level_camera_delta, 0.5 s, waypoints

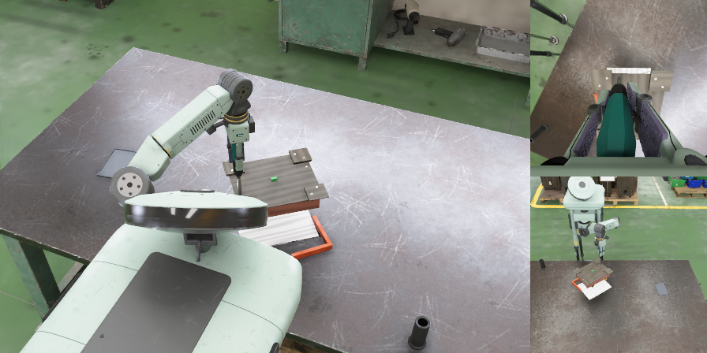R -90 1129 1255, -1 100 -3, -24 3 97, 27. Base. Camera 1448, -1 69 73, 100 1 0

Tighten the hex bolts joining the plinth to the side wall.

R500500500500500500473
